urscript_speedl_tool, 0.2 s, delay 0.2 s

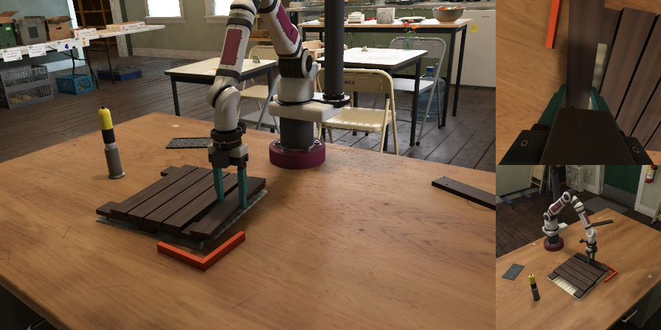R -68 460 895, -1 100 -1, -90 0 44, 47. Camera 506, -3 38 92, 100 7 0

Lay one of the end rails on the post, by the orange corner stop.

speedl(in_tool([-0.002, 0.009, -0.027, -0.19, -0.03, 0.04]), a=5)
rq_move(137)
